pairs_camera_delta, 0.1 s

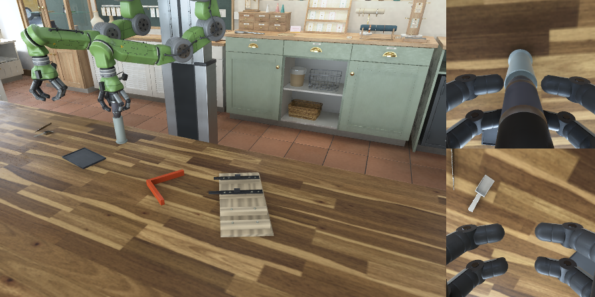R -717 -203 1334, 1 89 46, 100 0 -1, 26, tips 18 -21 131, 18 21 131, -18 21 130, -18 -21 130. L -434 -151 1299, 4 87 48, 86 22 -46, 32, tips 19 25 130, 18 -23 130, -18 -20 129, -18 20 130. Base. Camera 589, -1 -89 -46

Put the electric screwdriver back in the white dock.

R: position x=+0 y=+0 z=+0 grip=+1 thumb thumb_x=+0 thumb_y=+0 thumb_z=+0 index index_x=+0 index_y=+0 index_z=+0 middle middle_x=+0 middle_y=+0 middle_z=+0 ring ring_x=+0 ring_y=+0 ring_z=+0 | L: position x=+0 y=+0 z=+0 grip=+15 thumb thumb_x=+0 thumb_y=+7 thumb_z=+1 index index_x=+0 index_y=-9 index_z=+1 middle middle_x=+0 middle_y=-12 middle_z=+1 ring ring_x=+0 ring_y=+12 ring_z=+0 | base forward=+0 left=+0 turn_left=+0.0
